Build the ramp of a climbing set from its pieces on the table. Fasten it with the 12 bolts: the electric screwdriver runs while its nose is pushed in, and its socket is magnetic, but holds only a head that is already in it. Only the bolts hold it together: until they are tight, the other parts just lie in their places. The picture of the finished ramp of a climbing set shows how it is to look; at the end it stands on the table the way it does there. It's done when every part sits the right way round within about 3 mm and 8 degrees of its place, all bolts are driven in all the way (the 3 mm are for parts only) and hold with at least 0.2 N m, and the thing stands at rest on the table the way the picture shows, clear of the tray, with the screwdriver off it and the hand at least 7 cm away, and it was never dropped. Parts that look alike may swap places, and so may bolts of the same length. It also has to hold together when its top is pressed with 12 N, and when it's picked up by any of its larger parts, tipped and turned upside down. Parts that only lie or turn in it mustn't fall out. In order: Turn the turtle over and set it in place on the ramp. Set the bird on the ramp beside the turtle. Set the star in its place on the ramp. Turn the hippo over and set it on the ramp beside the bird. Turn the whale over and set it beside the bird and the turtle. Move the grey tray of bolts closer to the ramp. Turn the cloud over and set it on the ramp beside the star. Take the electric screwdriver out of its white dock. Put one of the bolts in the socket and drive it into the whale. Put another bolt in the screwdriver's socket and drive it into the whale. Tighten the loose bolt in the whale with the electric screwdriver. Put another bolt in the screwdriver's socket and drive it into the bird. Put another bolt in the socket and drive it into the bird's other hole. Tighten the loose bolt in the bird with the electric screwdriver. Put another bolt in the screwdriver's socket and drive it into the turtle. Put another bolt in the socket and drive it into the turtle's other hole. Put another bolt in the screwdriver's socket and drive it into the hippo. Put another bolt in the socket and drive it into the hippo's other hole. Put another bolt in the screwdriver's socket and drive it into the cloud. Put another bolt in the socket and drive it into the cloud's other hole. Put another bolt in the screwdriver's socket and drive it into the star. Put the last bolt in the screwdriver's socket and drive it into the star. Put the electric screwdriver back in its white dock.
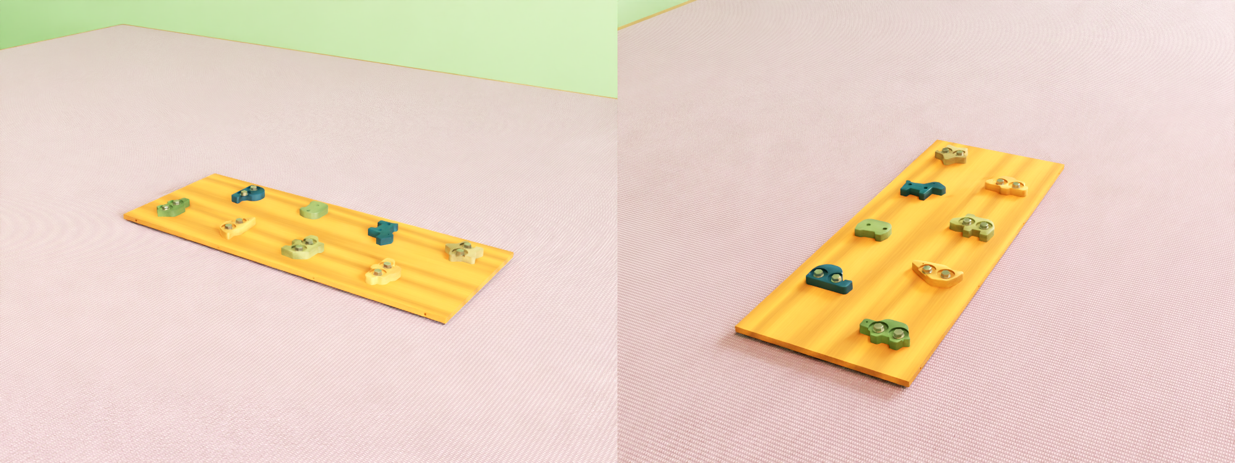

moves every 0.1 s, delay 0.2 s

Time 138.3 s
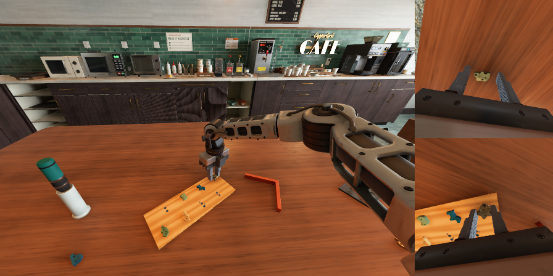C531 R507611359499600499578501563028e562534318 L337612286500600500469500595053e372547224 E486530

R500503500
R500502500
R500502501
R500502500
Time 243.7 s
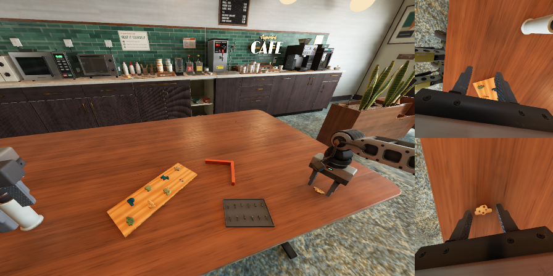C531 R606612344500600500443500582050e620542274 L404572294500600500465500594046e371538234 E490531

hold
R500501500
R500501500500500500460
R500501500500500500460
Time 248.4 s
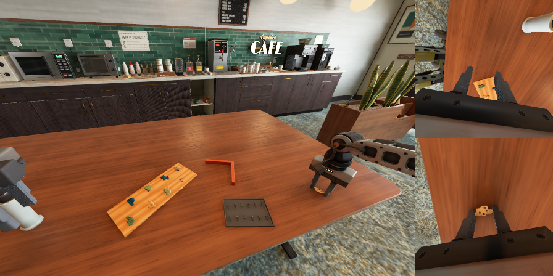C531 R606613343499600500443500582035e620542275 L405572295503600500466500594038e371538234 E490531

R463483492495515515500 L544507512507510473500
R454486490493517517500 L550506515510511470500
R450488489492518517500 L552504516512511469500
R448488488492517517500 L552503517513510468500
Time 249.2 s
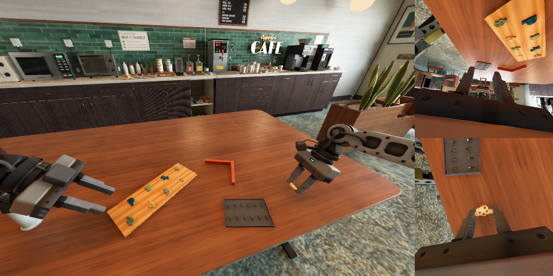C531 R572600336457590493486501599035e621541273 L444576307575565514492488599038e372547234 E490531

R449488488486515516500 L546501515518504469500
R449488488485514516500e497502506 L542501514517502470500
R448487488484513516500 L537501512514501476500
R449486488484512515500 L529500508508500487500
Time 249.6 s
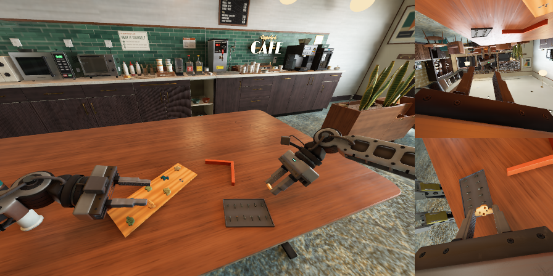C531 R548595331434574488506521598035e620543275 L465577313596520518489467594038e377561239 E490531

R450487488483510515500 L522500505503500495500
R450486489482510516500 L517500503501500499500
R450485490481509515500 L512499502
R451485490481508515500
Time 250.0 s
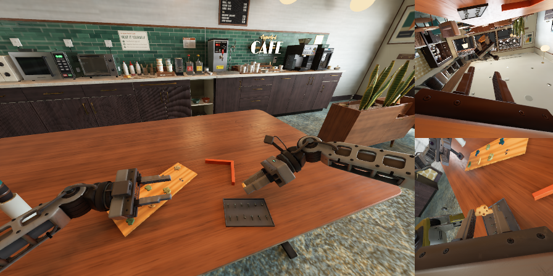C531 R526589326416553484514548587035e617545279 L477576317598500518483459590038e386576244 E490531

R451485490481507515500
R452485490480505515500
R454486490480504514500
R455488490481503513500
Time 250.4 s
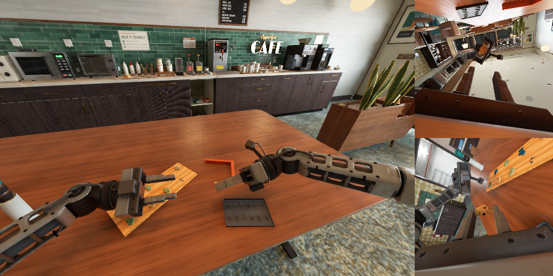C531 R504582321405527482509574567035e611552285 L479576317598500518483459590038e387576246 E490531

R461489491484502512500e478520511
R474493494489501508500
R486496497494501504500
hold
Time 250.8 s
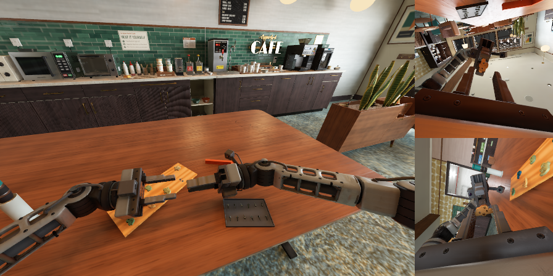C531 R485577317402504482495590544035e602562291 L479577317598500518483459590038e387577245 E490531

R499499499500500501500
R500500500
hold
hold
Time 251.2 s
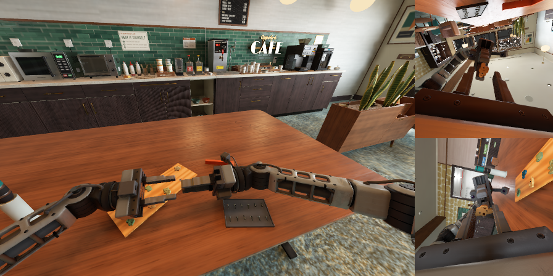C531 R483577317402500482493591541035e599565292 L479577317598500518483459590038e387576245 E490531

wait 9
L502500500
L507500501501499500500
L510499501
L510499501
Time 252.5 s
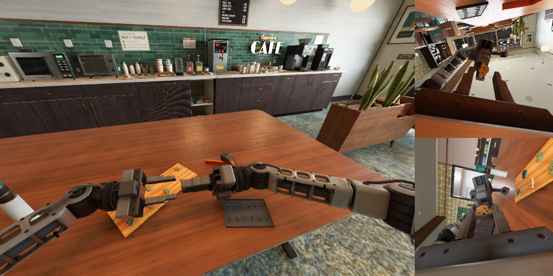C531 R483577317402500482493591541035e599565292 L480577317598500519483459590038e387577246 E490531

L508500502
L505500501
L503500500
hold
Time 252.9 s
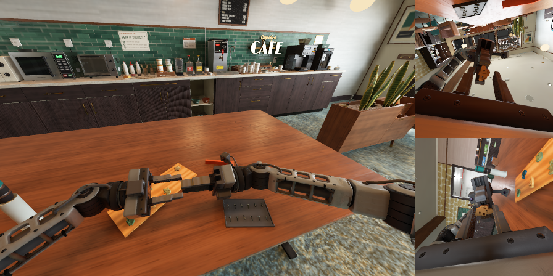C531 R483577317402500482493591541035e599565292 L484577318598500519483458589038e389578247 E490531

L500500500500500500462
hold
L500500500
hold
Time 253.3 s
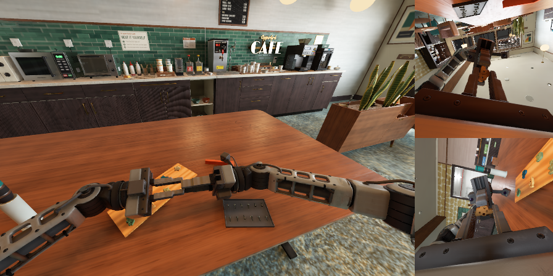C531 R483577317402500482493591541035e599565292 L484577318598500519483458589021e389578248 E490531

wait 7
Le511519493
hold
hold
R500500500500500500515
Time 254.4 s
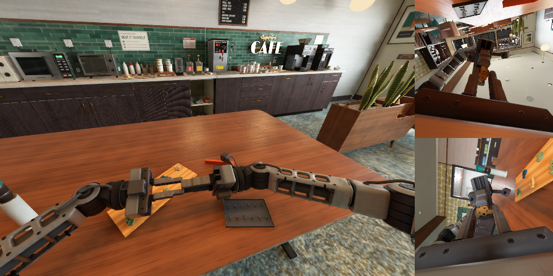C531 R483577317402500482493591541035e599565292 L484576318598500519483458589021e391581247 E490531

R500500500
hold
hold
hold
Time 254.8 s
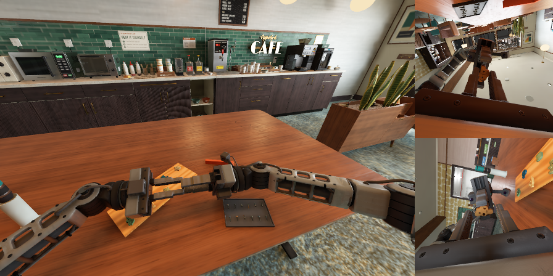C531 R483577317402500482493591541050e599565292 L484576318598500519483458589021e392582246 E490531

hold
R502500500
R510500501
R518500503 L499500500
R525499505 L496500499
R531499506502500498500 L492501499
R537500505510499489500 L486504502500500503500
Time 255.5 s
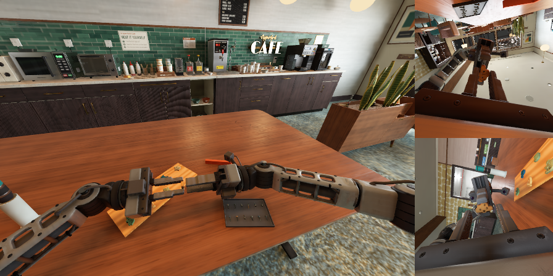C531 R486576317402500482493591541050e602564290 L484576318598500519483458589021e392582246 E490531

R541500503518498480500 L483508506501500509500
R545500503523496474500 L489513515502501521500
R550500503524493471500 L496520524502502533500
R552500504524490470500 L498523530502503538500
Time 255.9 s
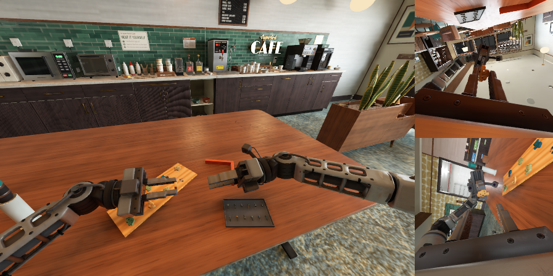C531 R501576319403514482503586550050e612553284 L479578318598504519484457589021e389579245 E490531

R552500504523488470500 L498524532502504538500
R552499504521486470500 L497523533501505538500
R553497504519485469500 L496522533501506538500
R553495504517483469500 L495521533500507538500
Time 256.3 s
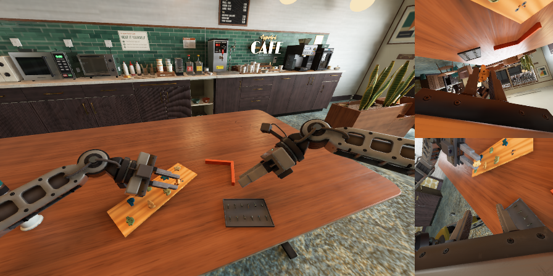C531 R523576321421559485527555579050e618540278 L477586329586549516510453588021e391565264 E490531

R553494504515481469500e499488502 L495520531499508537500
R551494504512480469500 L496518530497509536500
R547494504509482471500 L496516528496509535500
R535495504506486478500 L497515522497507527500
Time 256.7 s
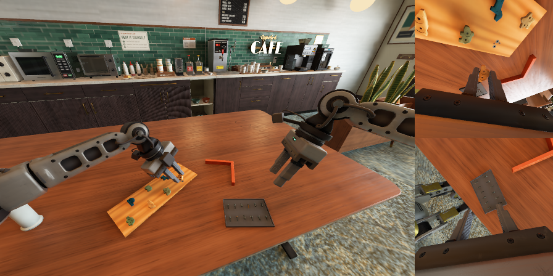C531 R549575323465593494520514597050e620536276 L475598345541591508546472584021e409551284 E490531

R523497502503490486500 L498514515498505517500
R511498501501495492500 L499515508499503508500
R503500500500498497500 L501515502
L502511500
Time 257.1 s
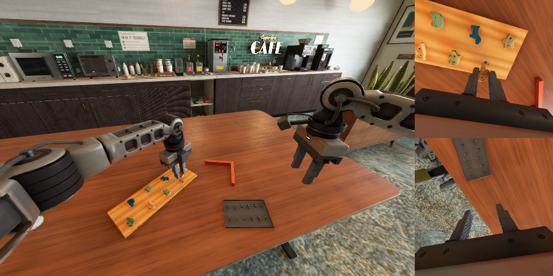C531 R565573324498600500501500600050e619534277 L473605356501600501561499579021e435545294 E490531

L501504500
hold
hold
hold
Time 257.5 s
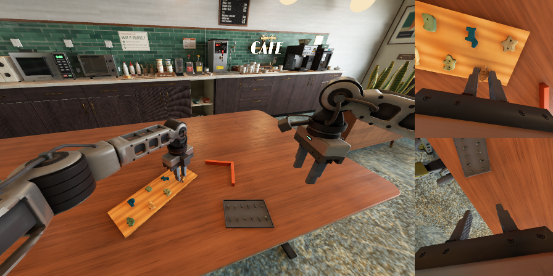C531 R566573324500600500500500600050e619534277 L473609356499600501562500579021e438546294 E490531

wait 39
L500501499500501500500
L501504499500502500500
L501506499500502500500
L501506500
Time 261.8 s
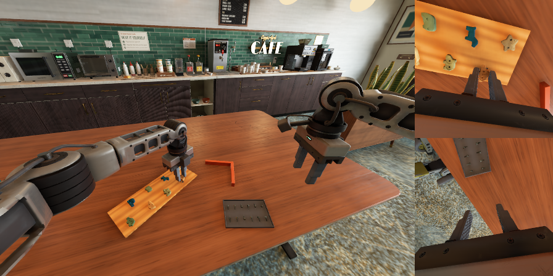C531 R566573324500600500500500600050e619534277 L474609356499600501563500578021e437546294 E490531

L500505500
L500504500
L500503500
L500502500
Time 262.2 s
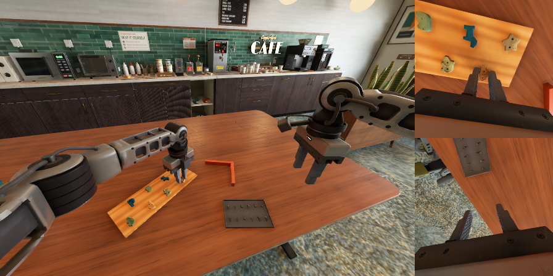C531 R566573324500600500500500600050e619534277 L474612356499600501564500577021e438548294 E490531

L500502500
L500502500
L500502500
hold
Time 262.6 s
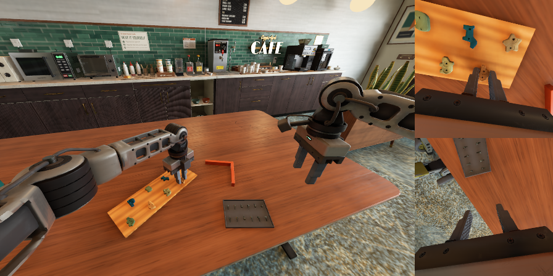C531 R566573324500600500500500600050e619534277 L474613356499600501564500577021e438548294 E490531

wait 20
L500500500
hold
hold
L500500500500500500514
hold
hold
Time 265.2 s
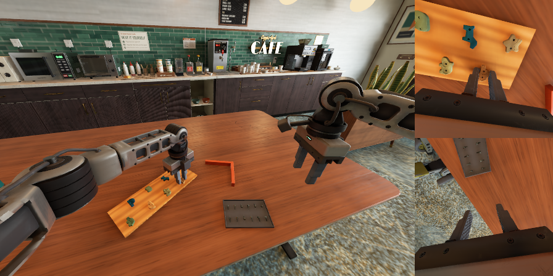C531 R566573324500600500500500600050e619534277 L474613356499600501564500577021e438548294 E490531

hold
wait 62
L500498500
L500492500
L497486500500501501500
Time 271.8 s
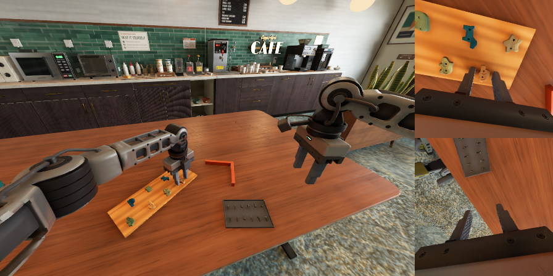C531 R566573324500600500500500600050e619534277 L474613356499600501564500577035e438548294 E490531

L486480496502502501500
L473476490503503501526
L463476487503503502500e453483490
L459479486502504502500
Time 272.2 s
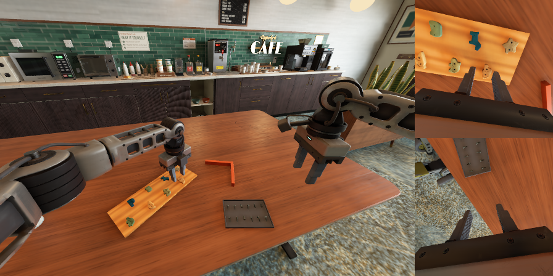C531 R566573324500600500500500600050e619534277 L469606355498600503565499576035e433545294 E490531

L457480484502504502500
L457480483503504502500
L457480483503504502500
L458480483502503502500
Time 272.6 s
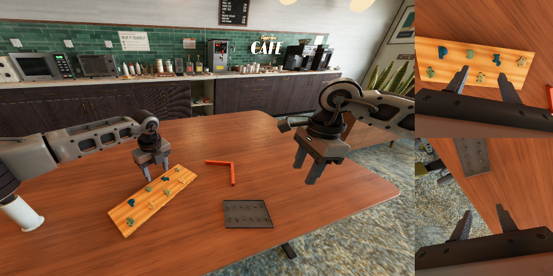C531 R566573324500600500500500600050e619534277 L454597349496600507569498572060e412539288 E490531

L457480484502503502500
L457480484502504502500
L457479484502504503500
L458479484503503503500
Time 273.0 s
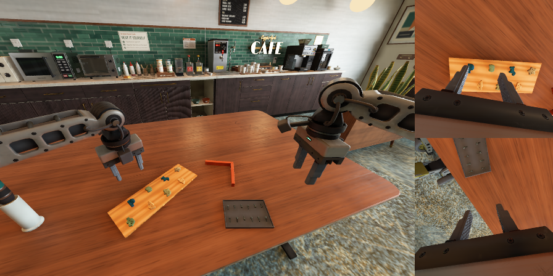C531 R566573324500600500500500600050e619534277 L432587341493599513574497568061e396535277 E490531

L457480485503503502500
L456480486502504502500
L456480486502504503500
L457479486502503503500
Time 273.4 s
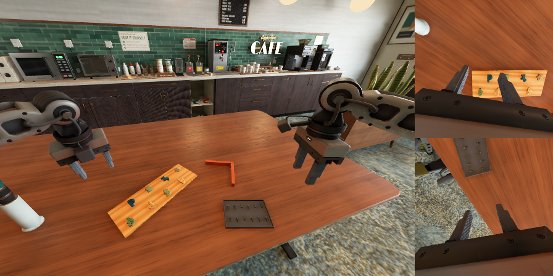C531 R566573324500600500500500600050e619534277 L413578334490598518577496563061e384532264 E490531

L457479485502503503500
L456480485503504503500
L456481485503504503500
L457480486502503503500
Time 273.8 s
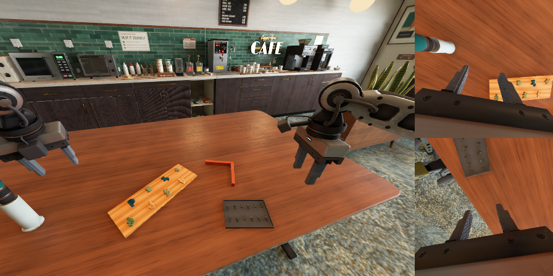C531 R566573324500600500500500600050e619534277 L394569327487597522581498558061e377530251 E490531

L459480486502503503500
L460481486503503503500
L461482486503503503500
L464486486502503503500
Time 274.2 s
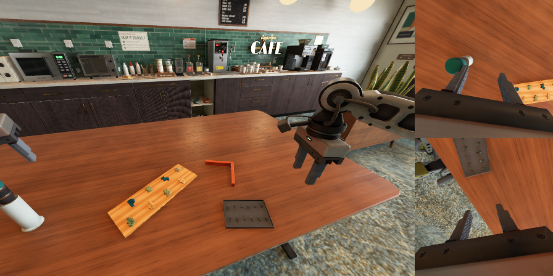C531 R566573324500600500500500600050e619534277 L377561322485595526584499554061e373529239 E490531

L477495491
L489504496
L496505499
hold
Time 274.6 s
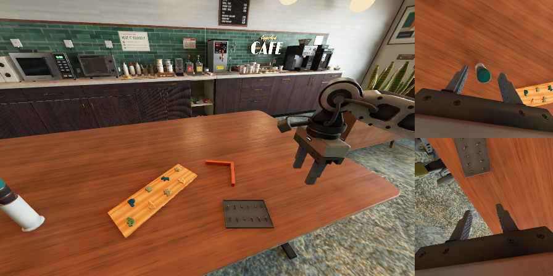C531 R566573324500600500500500600050e619534277 L362556316483594530586500551061e371530233 E490531

hold
hold
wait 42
L501502500
L504507501
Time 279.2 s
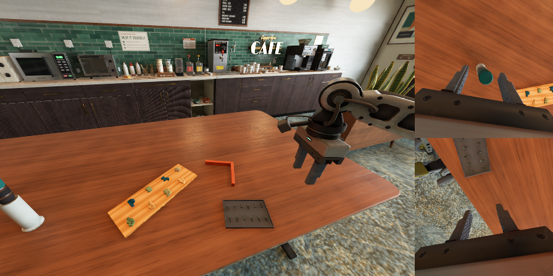C531 R566573324500600500500500600050e619534277 L362557316483594530586500551061e371530232 E490531

L506513501
L504522501
L502528500
L501529499
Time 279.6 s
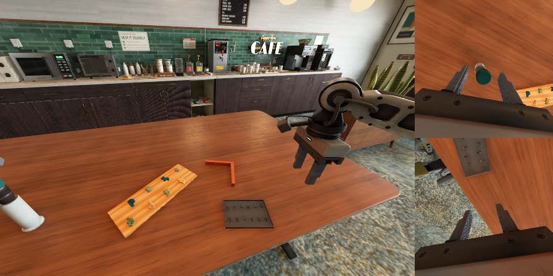C531 R566573324500600500500500600050e619534277 L363561316483594530586500551061e371531231 E490531

L501526499
L500521499
L499516500
L500510500
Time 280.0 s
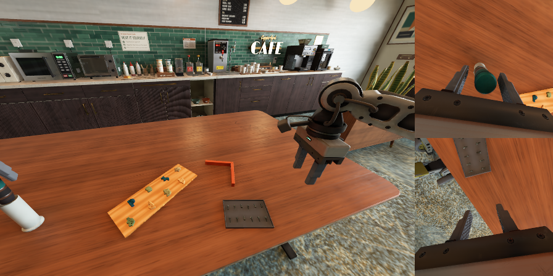C531 R566573324500600500500500600050e619534277 L364573316483594530586500551061e371534229 E490531

L500504500
L500501500
hold
L500500500500500500460
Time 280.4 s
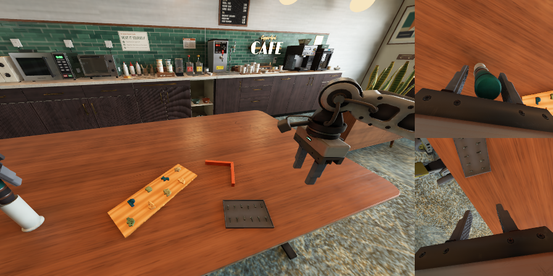C531 R566573324500600500500500600050e619534277 L364577316483594530586500551061e370535228 E490531

L500500500500500500460
L500500500500500500460
L501500500500500500490
L501500500500500500490
L501500500500500500490
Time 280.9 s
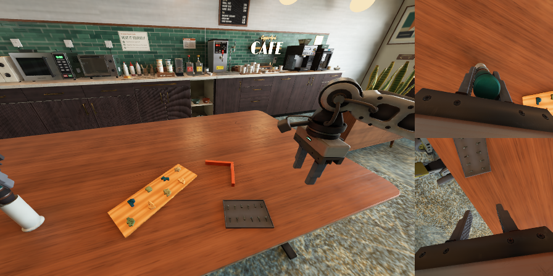C531 R566573324500600500500500600050e619534277 L363577316483594530586500551033e371535228 E490531

hold
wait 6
L501497500
L500490500
L500480501
